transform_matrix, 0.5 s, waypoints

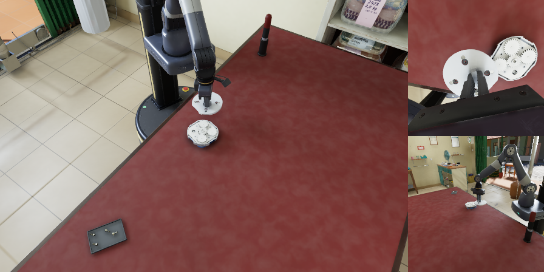R 503 -112 92, 1 6 -100, 77 -64 -3, 10. Base. Camera 1224 -599 966, -52 34 -78, 55 84 0
matrix: 0.637 0.771 0.007 0.503 0.769 -0.636 0.060 -0.112 0.051 -0.032 -0.998 0.092; gripper: 0.010
base: 0.000 0.000 0.000

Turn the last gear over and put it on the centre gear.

matrix: 0.965 0.261 0.011 0.520 0.261 -0.965 0.042 -0.140 0.021 -0.038 -0.999 0.092; gripper: 0.000
